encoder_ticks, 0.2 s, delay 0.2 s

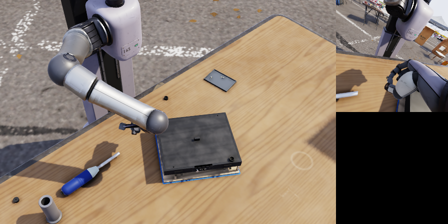R joints 122 42 42 88 -36 -99 -105, 395 -209 859, -24 -29 -93, -78 63 0, 0, tips 15 34 91, 17 44 92, 6 37 56, -8 35 50. Torso joints 646. Base. Camera 991 -598 1788, -47 44 -77, 67 75 1
3433,2523,2531,3050,1643,917,848,0,15,34,91,17,44,92,6,37,56,-8,35,50,646,0,0,2048

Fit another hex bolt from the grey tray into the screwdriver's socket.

3412,2512,2515,3084,1503,886,655,0,16,37,88,17,40,90,6,37,55,-8,34,50,646,0,0,2048
